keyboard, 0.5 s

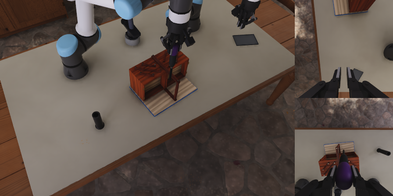R 112 695 706, -1 100 0, -87 -1 -50, 34. L 480 796 980, 1 100 1, -49 0 87, 14. Camera 1119, 0 83 55, 100 0 0

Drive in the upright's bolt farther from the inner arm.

R> d39 f12 w15 x10
